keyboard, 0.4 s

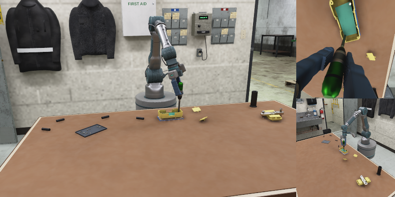R 189 387 1427, 27 96 -11, 38 0 93, 30. Base. Camera 550, -1 28 96, 100 2 0

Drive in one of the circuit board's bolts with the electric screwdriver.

> d1 r1 s1 x30
